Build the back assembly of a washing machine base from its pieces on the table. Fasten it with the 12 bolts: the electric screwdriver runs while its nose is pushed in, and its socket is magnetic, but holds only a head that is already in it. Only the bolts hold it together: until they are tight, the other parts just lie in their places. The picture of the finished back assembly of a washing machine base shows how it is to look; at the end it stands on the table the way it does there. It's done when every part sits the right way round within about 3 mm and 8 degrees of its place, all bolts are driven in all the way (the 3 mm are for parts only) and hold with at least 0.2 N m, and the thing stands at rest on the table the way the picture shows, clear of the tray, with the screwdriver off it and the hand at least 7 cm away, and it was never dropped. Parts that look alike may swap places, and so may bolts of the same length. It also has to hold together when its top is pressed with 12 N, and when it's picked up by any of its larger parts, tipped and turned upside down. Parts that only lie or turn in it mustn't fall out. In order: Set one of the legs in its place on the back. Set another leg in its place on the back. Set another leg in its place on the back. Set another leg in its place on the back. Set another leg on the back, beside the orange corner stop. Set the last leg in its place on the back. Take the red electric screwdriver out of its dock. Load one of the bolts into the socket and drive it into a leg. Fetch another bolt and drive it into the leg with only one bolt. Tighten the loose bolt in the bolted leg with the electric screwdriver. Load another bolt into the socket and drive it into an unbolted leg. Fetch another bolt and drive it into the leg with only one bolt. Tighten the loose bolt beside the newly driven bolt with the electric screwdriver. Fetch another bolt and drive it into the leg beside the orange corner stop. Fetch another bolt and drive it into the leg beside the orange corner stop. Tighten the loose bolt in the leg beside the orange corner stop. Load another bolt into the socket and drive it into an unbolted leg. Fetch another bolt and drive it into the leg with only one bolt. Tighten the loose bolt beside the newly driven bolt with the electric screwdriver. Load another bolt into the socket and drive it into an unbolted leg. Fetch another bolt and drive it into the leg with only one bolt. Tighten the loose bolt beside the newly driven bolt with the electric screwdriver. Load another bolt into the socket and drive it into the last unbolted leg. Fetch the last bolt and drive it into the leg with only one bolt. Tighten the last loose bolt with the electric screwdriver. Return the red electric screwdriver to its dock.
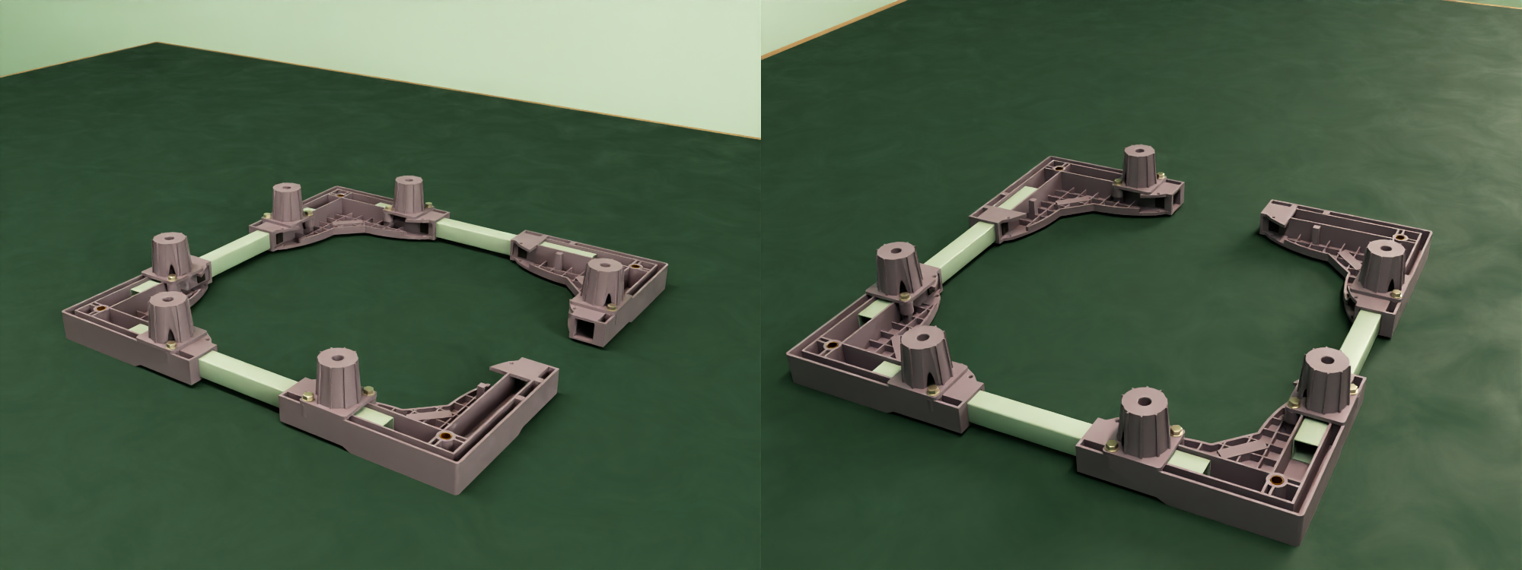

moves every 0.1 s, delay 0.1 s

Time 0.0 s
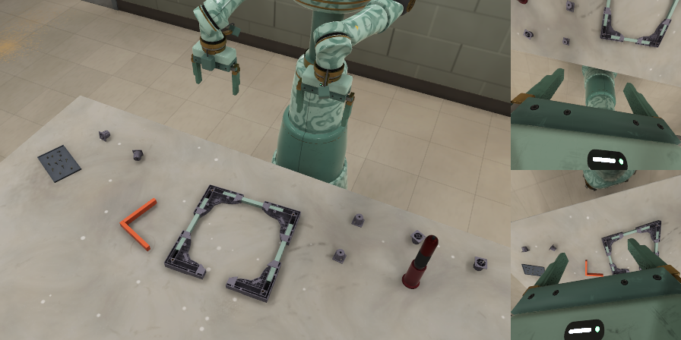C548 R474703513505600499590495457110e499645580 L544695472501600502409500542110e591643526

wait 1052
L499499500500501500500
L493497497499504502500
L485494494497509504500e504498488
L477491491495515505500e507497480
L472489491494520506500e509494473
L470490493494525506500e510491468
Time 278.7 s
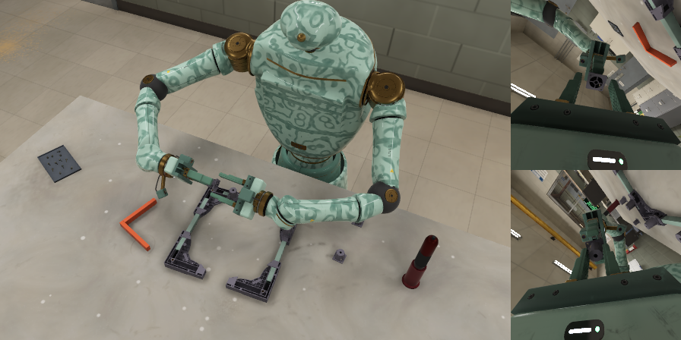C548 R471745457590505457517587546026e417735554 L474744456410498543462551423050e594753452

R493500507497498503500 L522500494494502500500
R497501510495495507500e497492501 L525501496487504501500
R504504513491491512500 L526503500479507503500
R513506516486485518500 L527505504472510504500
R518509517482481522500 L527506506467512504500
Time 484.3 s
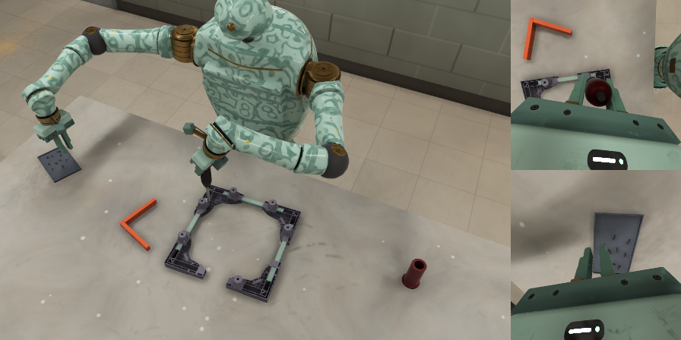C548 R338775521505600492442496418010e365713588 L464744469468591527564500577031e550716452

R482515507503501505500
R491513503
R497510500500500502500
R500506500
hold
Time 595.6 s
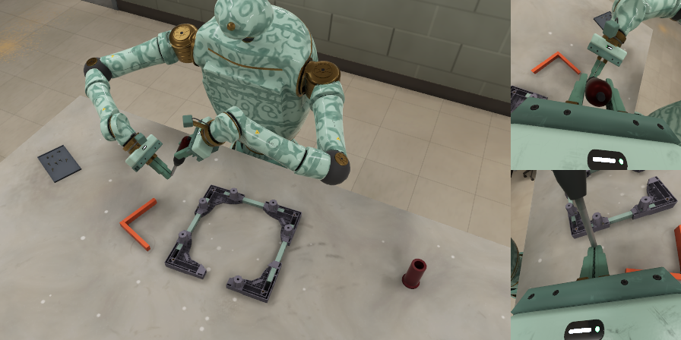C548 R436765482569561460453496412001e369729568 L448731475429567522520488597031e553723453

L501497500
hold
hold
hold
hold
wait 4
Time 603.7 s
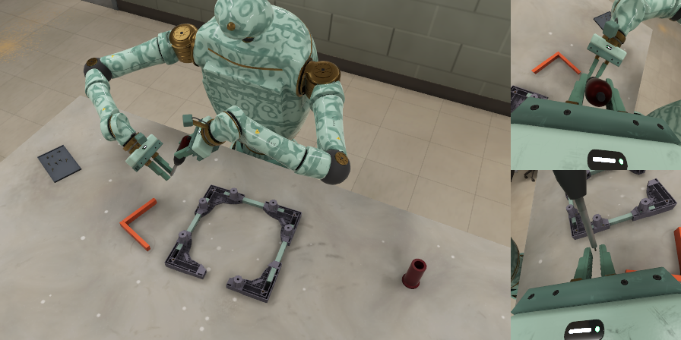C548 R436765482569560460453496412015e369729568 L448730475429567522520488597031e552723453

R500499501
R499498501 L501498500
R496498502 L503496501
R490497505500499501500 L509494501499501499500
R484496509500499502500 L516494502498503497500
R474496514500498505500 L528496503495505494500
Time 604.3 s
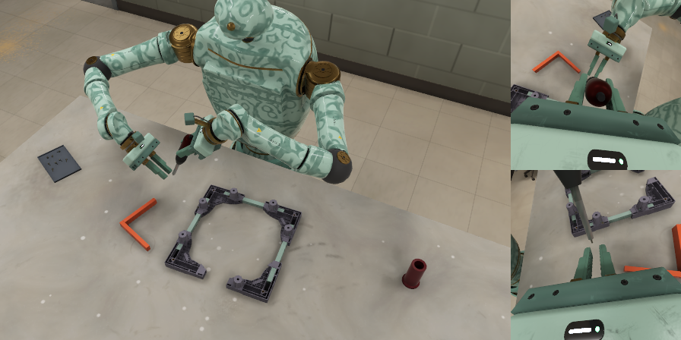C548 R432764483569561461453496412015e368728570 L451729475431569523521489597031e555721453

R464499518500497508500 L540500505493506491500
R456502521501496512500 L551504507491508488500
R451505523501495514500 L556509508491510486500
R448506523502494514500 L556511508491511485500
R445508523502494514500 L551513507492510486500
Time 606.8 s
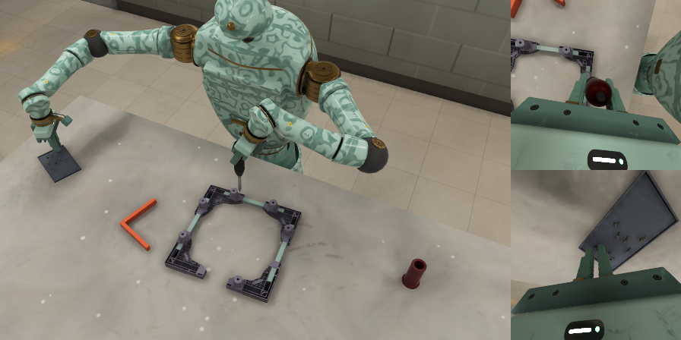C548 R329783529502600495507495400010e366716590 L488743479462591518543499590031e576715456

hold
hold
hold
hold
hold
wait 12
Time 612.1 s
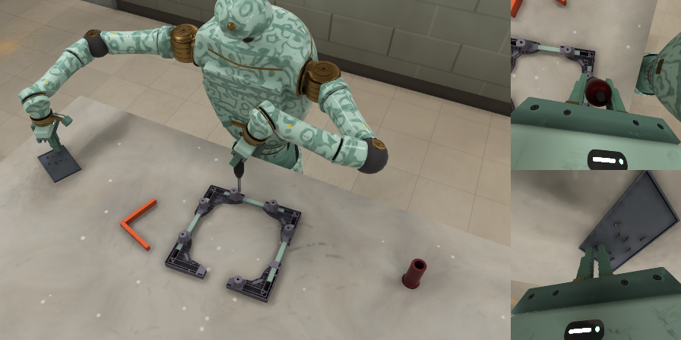C548 R329783529502600495507495400010e366716590 L487744478462591518543499590031e576716456

L500502500
L500501501500500500500
L501500502
L501500502
L500500502
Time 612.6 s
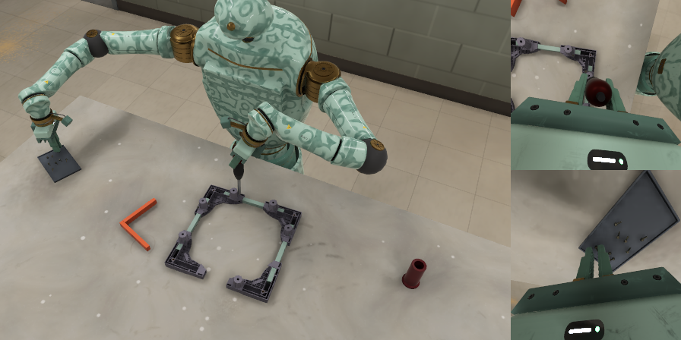C548 R329783529502600495507495400010e366716590 L487745478463591518543500590031e576716456

L500501502
L500502502
L500499500500500500500
L500498501
hold
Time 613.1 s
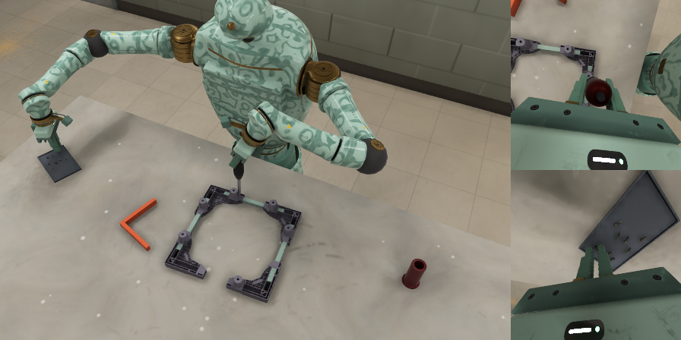C548 R329783529502600495507495400010e366716590 L487745478463591517543500590031e576716456

hold
hold
hold
hold
hold
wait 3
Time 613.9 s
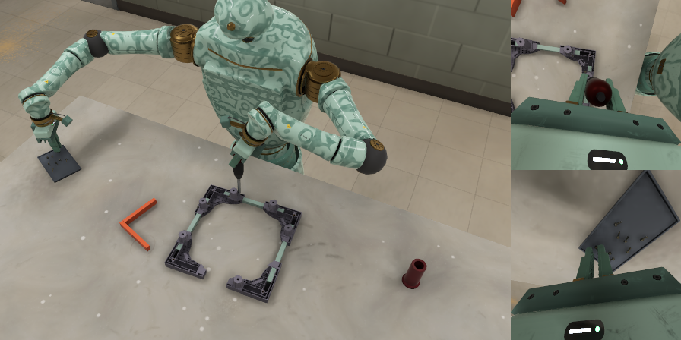C548 R329783529502600495507495400010e366716590 L487745478463591518543500590031e576716456

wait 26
L500498501
L500497501
L501497501
L501497501
L500499501
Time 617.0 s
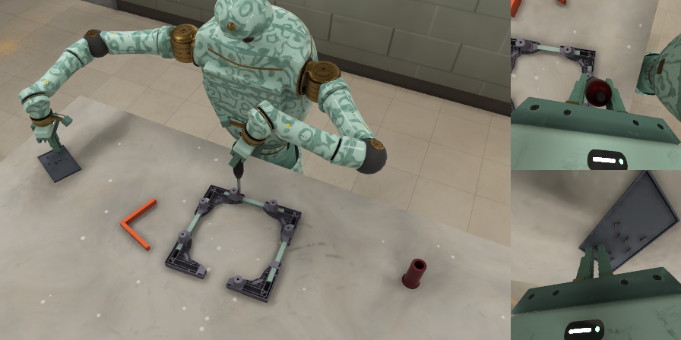C548 R329783529502600495507495400010e366716590 L487744478463591518543500590031e575716456

L500500501
L500501500
hold
L500500501
L500500502
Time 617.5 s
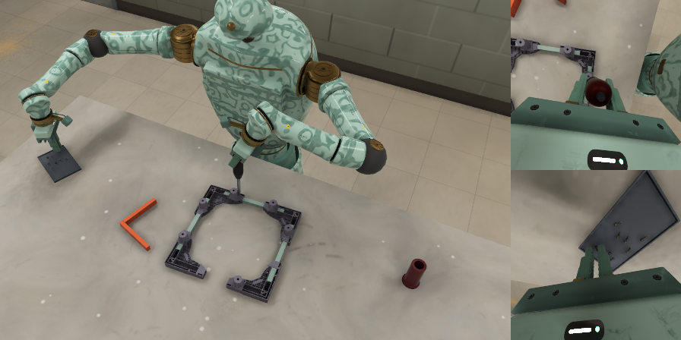C548 R329783529502600495507495400010e366716590 L487745478463591518543500590031e575716456

L501501502
L501501501
L500501501
hold
hold
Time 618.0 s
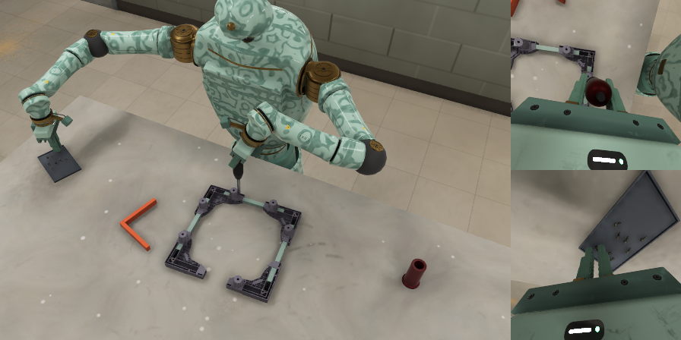C548 R329783529502600495507495400010e366716590 L487746479463591517543500590031e575717456

hold
L501499500501500500500
hold
hold
hold
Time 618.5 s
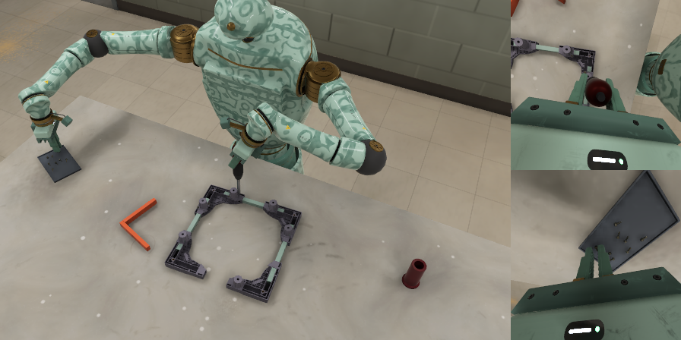C548 R329783529502600495507495400010e366716590 L487746478463591518543500590031e575717456

L500499501
hold
hold
hold
hold
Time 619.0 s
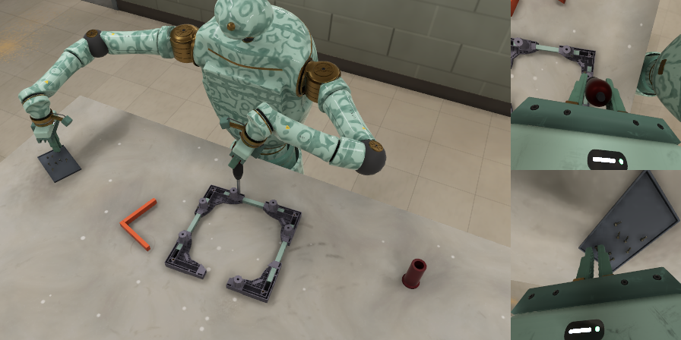C548 R329783529502600495507495400010e366716590 L487746478463591518543500590031e575717456

hold
hold
hold
hold
hold
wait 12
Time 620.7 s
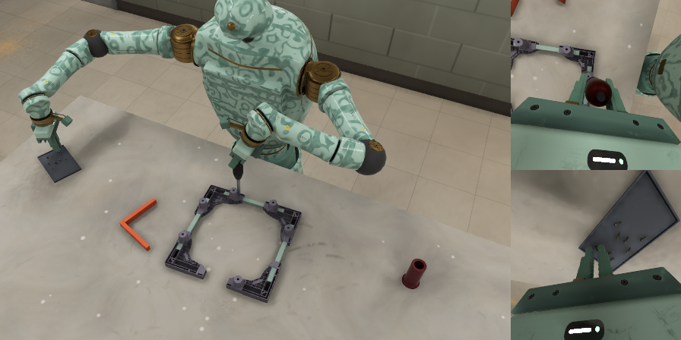C548 R329783529502600495507495400010e366716590 L487746478463591518543500590031e575717456

hold
hold
hold
hold
hold
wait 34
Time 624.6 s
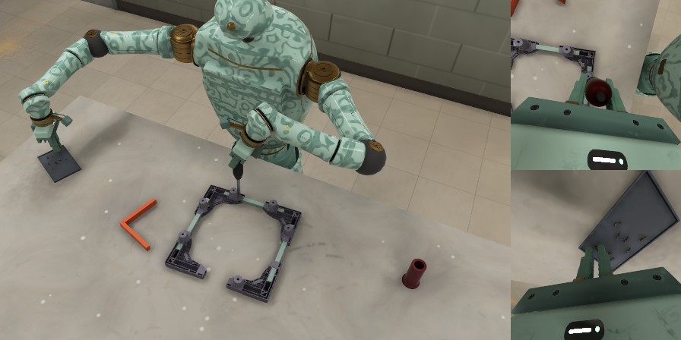C548 R329783529502600495507495400010e366716590 L487746478463591518543500590031e575717456

hold
hold
hold
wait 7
L501500501
R501502500 L501501501
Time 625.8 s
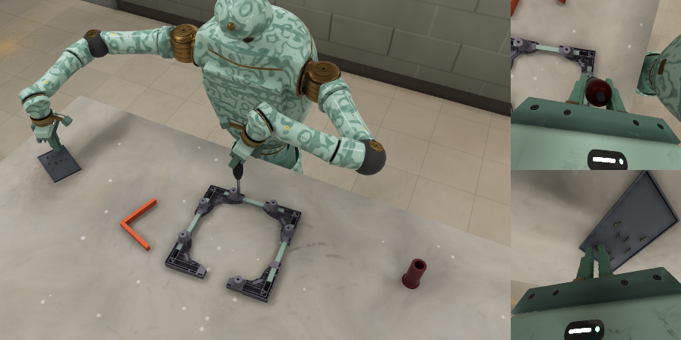C548 R329783529502600495507495400010e366716590 L487746478463591518543500590031e575717456

R501504500 L501502501
R501506500 L500504501
R501507500
R501505500 L500503501
R500503501
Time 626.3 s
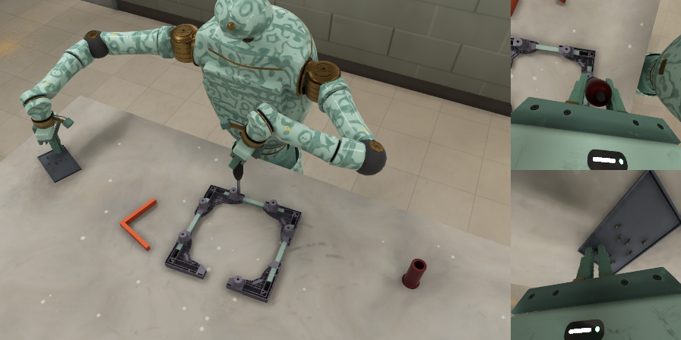C548 R329786529502600495507495400010e366717590 L487747479463591518543500590031e575717456

R500501501 L501502501
L501502501
hold
R501500500500500500497
hold
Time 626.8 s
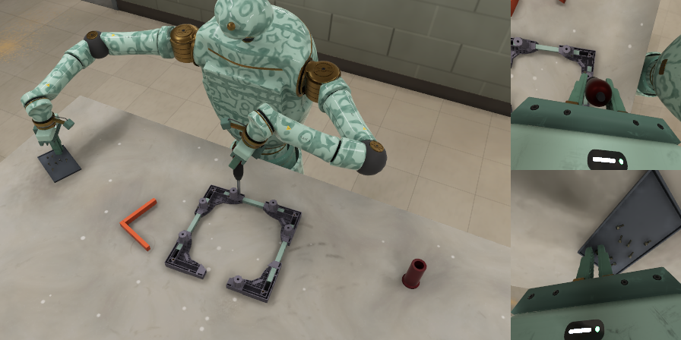C548 R329786529502600495507495400010e366717590 L487747478463591518543500590031e576717456

hold
R500500500
hold
R500500500500500500497
L501502501
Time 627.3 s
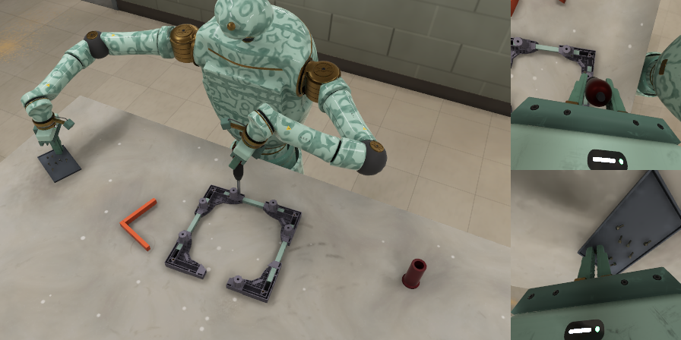C548 R329786529502600495507495400006e366717590 L487747478463591518543500591031e576717456

hold
R500499500
R500498500 L500502501
R501496499 L500503501
R503494497500499500500
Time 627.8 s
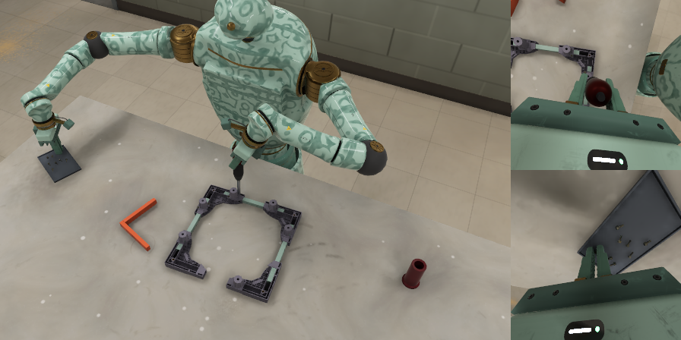C548 R329786529502600495507495400006e366717589 L487747478463591518543500590031e576718456

R506494494 L501502501
R507497493500498500500
R507501494
R505504496 L501503501
R502505498500500500507
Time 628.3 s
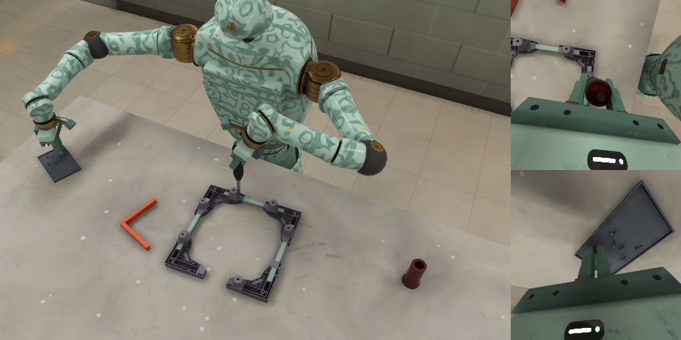C548 R332785526502600495509495401006e366717588 L487747478462591518543500591031e576718456

hold
hold
hold
hold
hold
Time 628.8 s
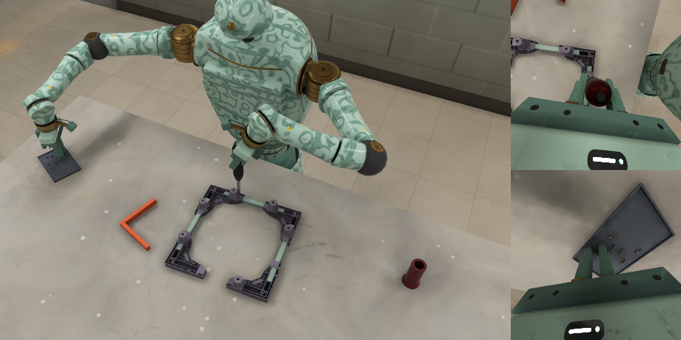C548 R332786526502600495509495401013e366717588 L487748478462591518543500590031e576718456

L500503501
hold
R501497501
R499494500
R496491499500500500496
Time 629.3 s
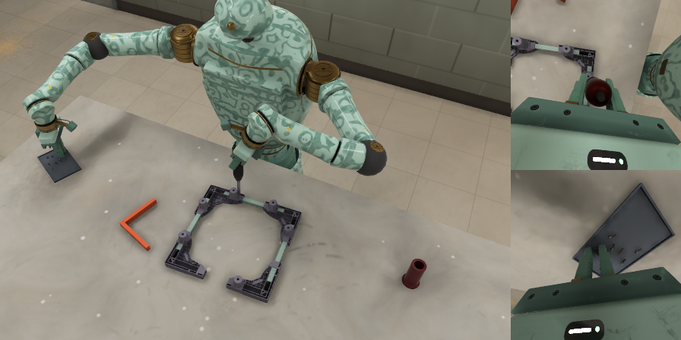C548 R332785526502600495509495401013e366717588 L487748478463591518542500591031e576718456

R494492499
R492494500
L500500501
R498499500 L500497501
L500497501
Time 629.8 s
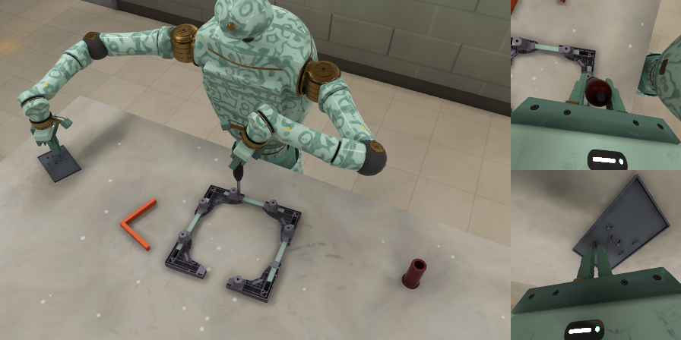C548 R329783526502600495509495401008e365716587 L487747478463591518543500591031e575717456

hold
R500499501
L501498501
hold
hold
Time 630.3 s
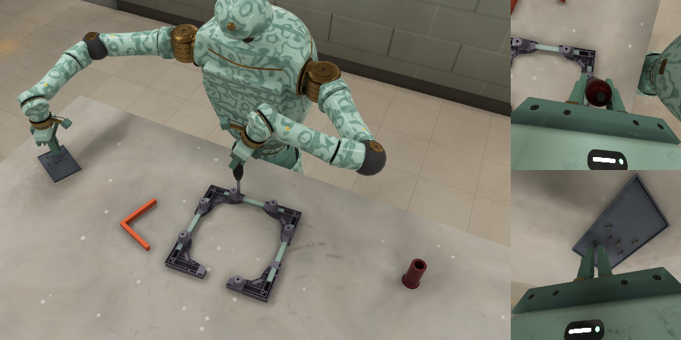C548 R329783526502600495509495401008e365716587 L487747478463591518543500590031e575717456

hold
hold
hold
hold
hold
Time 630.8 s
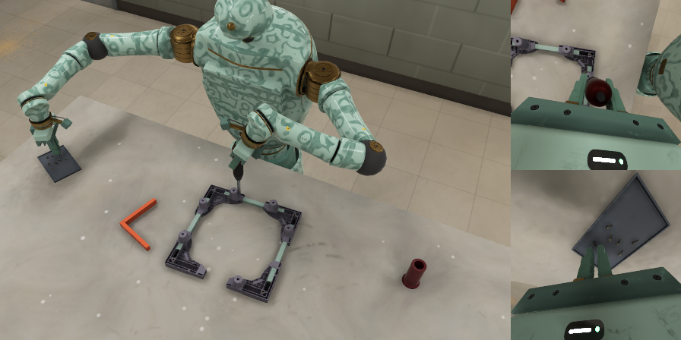C548 R329783526502600495509495401008e365716587 L487747478463591518543500590031e575717456

hold
hold
hold
hold
hold
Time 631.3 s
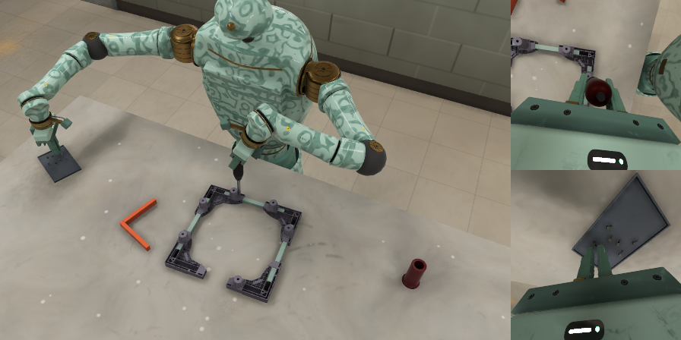C548 R329783526502600495509495401008e365716587 L487747478463591518543500590031e575717456

hold
hold
hold
hold
hold
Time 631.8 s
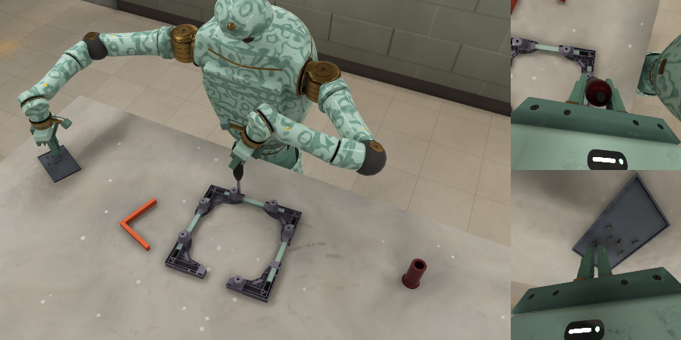C548 R329783526502600495509495401008e365716587 L487747478463591518543500590031e575717456

hold
hold
hold
hold
hold
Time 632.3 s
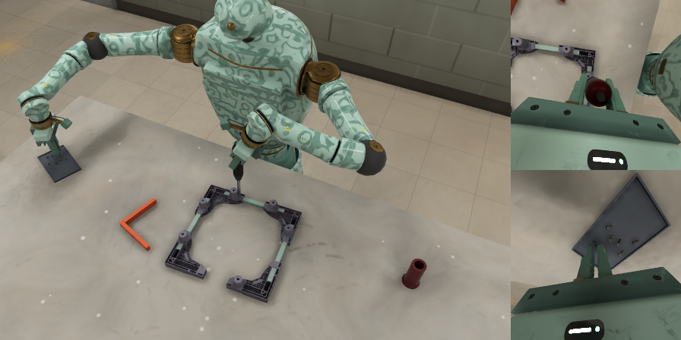C548 R329783526502600495509495401008e365716587 L487747478463591518543500590031e575717456

hold
hold
hold
hold
hold
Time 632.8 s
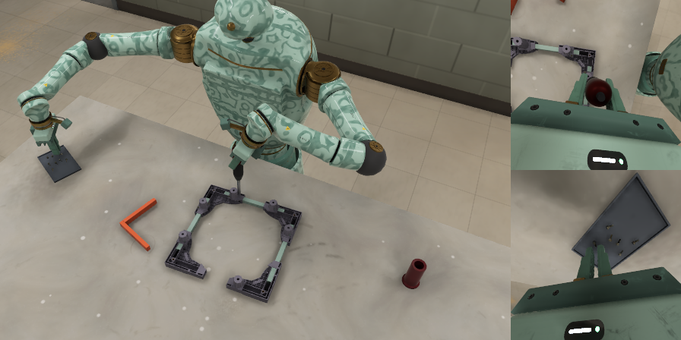C548 R329783526502600495509495401008e365716587 L487747478463591518543500590031e575717456

hold
hold
hold
hold
hold
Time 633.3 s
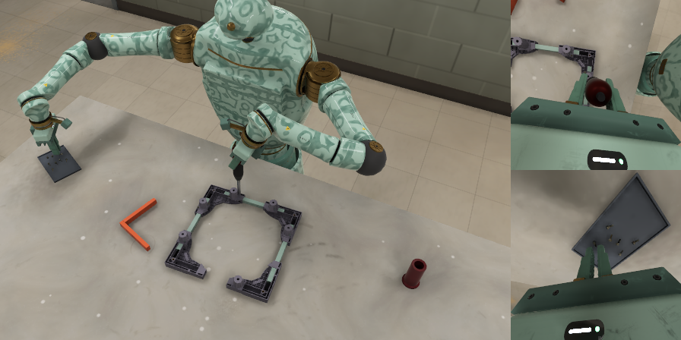C548 R329783526502600495509495401008e365716587 L487747478463591518543499590031e575717456

hold
hold
hold
hold
hold
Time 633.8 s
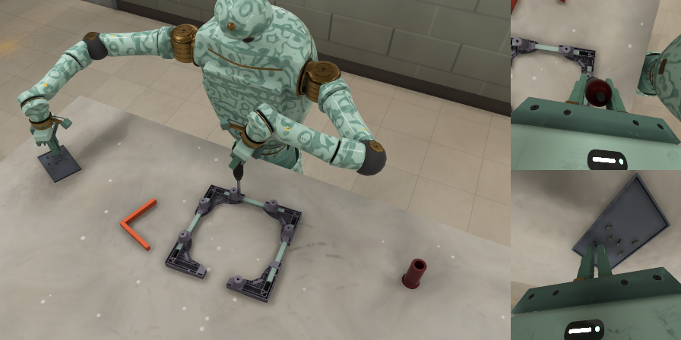C548 R329783526502600495509495401008e365716587 L487747478463591518543499590031e575717456

hold
hold
hold
hold
hold
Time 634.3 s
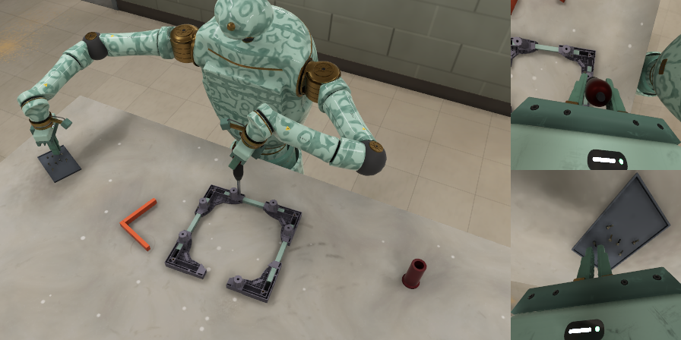C548 R329783526502600495509495401008e365716587 L487747478463591518543499590031e575717456

hold
hold
hold
hold
hold
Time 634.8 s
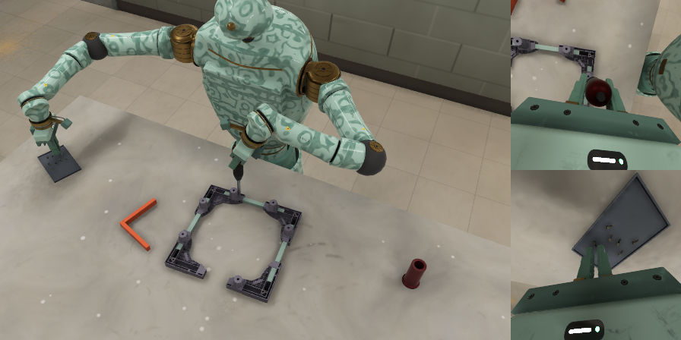C548 R329783526502600495509495401008e365716587 L487747478463591518543499590031e575717456

hold
hold
hold
hold
hold
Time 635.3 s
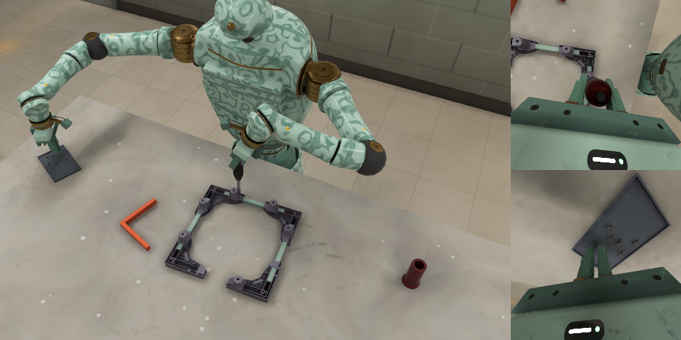C548 R329783526502600495509495401008e365716587 L487747478463591518543499590031e575717456

hold
hold
hold
R500500501500499500500 L501498500501500501500
R500501501500498500500 L503499499502500502500
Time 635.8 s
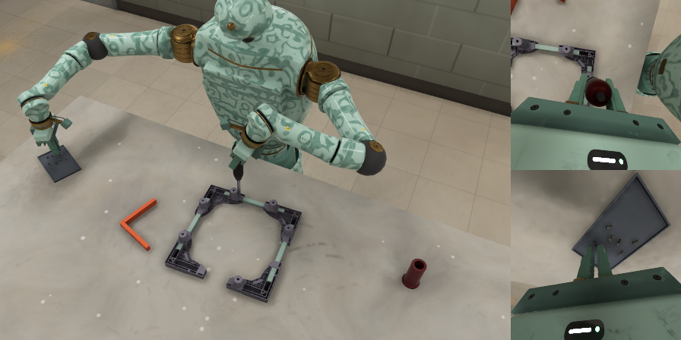C548 R329783526502600495509495401008e365716587 L487747478463591518543499590031e576717456

R500503500500498500500 L506499496504500504500
R500505500500497500500 L510500493507500506500
R500506501 L512501490509500508500
R500506501499498501500 L514502489510500509500
R500504501 L514504488511500508500
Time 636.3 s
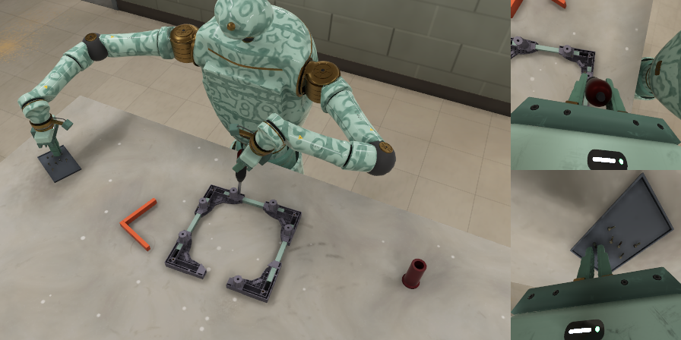C548 R329785526502600496513495401008e365717586 L491747475453584527543495590031e588723462

R501502501 L514505487512500508500
L514506488511500508500
L513506489510500508500
R500500500500500499492 L511505490508501506500
L508502492506501504500
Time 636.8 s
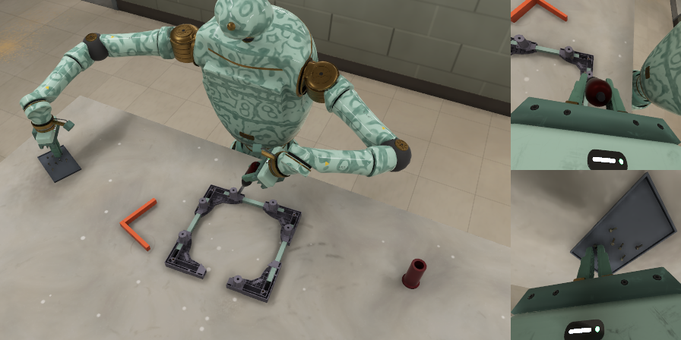C548 R329786526502600495514495401006e365718587 L497750468438566542544485588031e599728470

L505496495504501502500
L503488498502500501500
R500499501 L497482501499500499500
R500497500 L490479503496500496500
R500493500 L480478507491500492500
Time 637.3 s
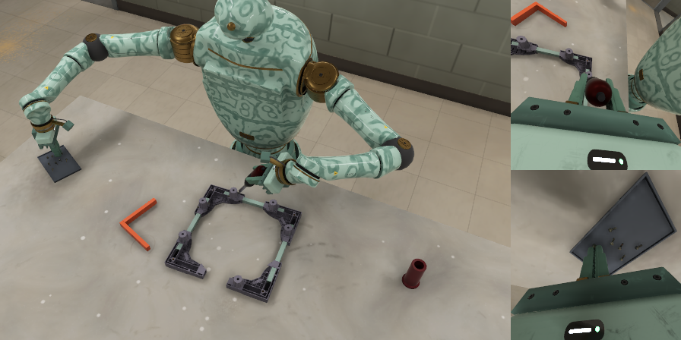C548 R329786526502600495514495401002e365717587 L498745467437564545545483587031e597726468

R500488500 L471480510487500488500
R499484501 L465483513484500486500
R499482501 L463487514484500485500
R500483501 L468494514485500486500
R500487500 L479502511489500490500
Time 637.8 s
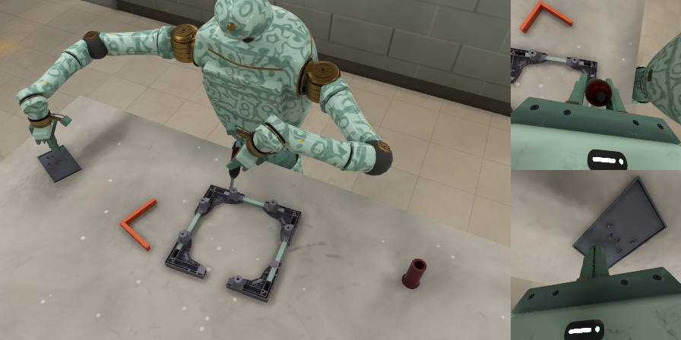C548 R329779526502600495514494401002e365715588 L482737472455585526543494590031e572715455

R500491500 L489508508493500494500
L498512505497500497500
L502512503
L503509502
L502504500
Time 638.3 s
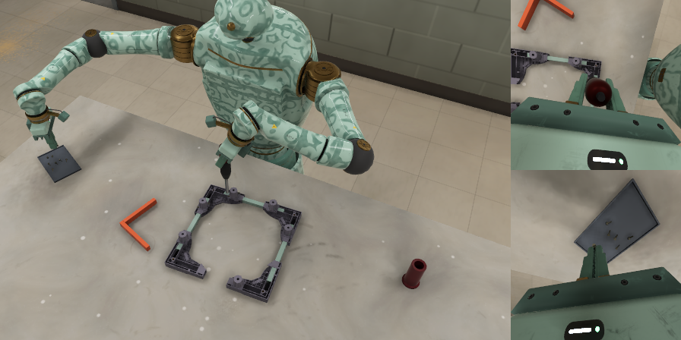C548 R328776526502600495514495401002e365714587 L478742475463591518542499591031e567715454

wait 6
L500499501
hold
hold
L501498501499500500500
hold
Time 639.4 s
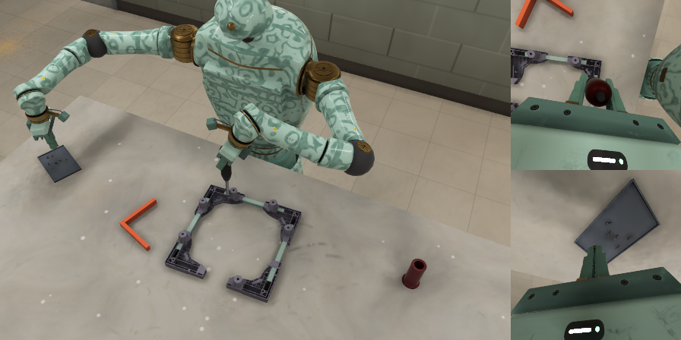C548 R328776526502600495514495401002e365715587 L478743475463591518542499591031e567715454

hold
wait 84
L501500500
L501501500
L502502501
L502503501
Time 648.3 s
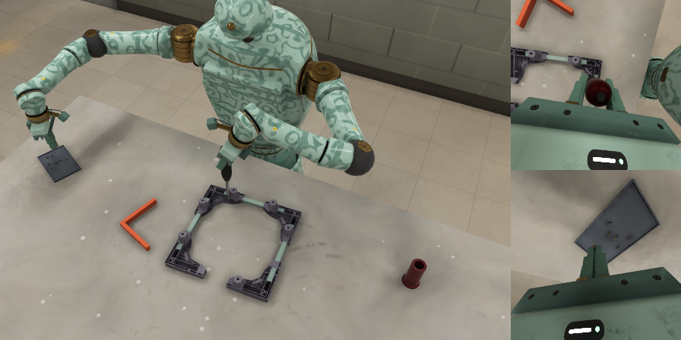C548 R328776526502600495514495401002e365714587 L478744475463591518543500590031e567715454

L502503501
L502503501
hold
L501501500
hold
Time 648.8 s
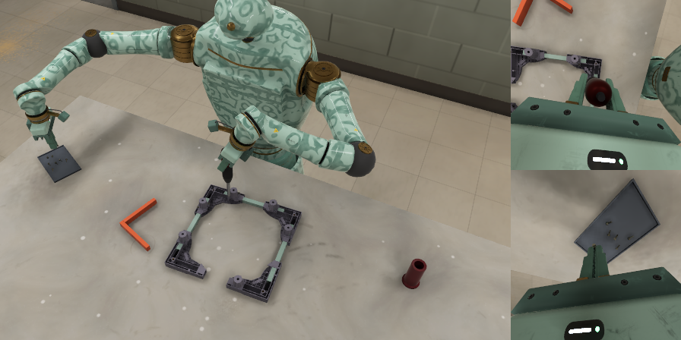C548 R328776526502600495514495401002e365714587 L479746475463591518543500590031e568716454

hold
hold
L501499501
L500500501
hold
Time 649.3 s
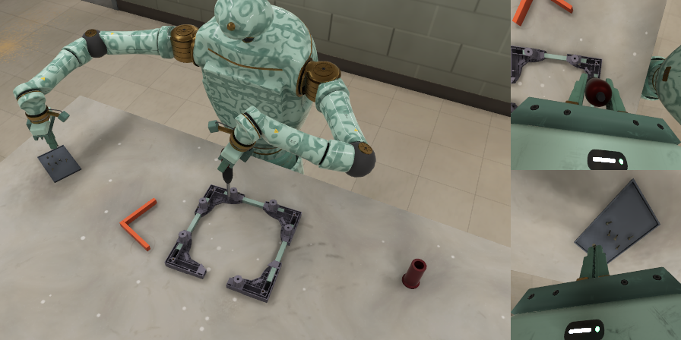C548 R328776526502600495514495401002e365714587 L479746475463591518543500591031e568717454

L499500501
L499501500
L500502500
L501503500
L501504501
